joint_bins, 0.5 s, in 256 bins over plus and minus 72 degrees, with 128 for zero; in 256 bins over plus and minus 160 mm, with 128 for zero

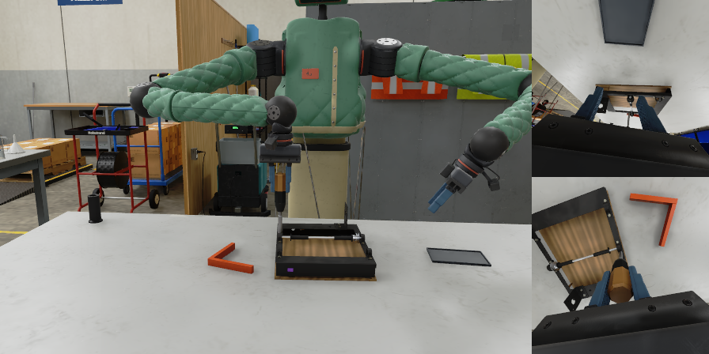R joints 69 41 -83 110 -108 88 -112, 710 -118 193, 2 0 -100, 0 -100 0, 30. L joints 66 62 -85 101 110 -63 103, 702 300 153, -14 -55 -82, 96 -26 1, 60. Torso joints 786. Camera 1870 -38 475, -97 -10 -21, -10 99 0

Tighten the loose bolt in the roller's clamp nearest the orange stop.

128 128 128 128 128 128 128 48 128 128 128 128 128 128 128 138 128
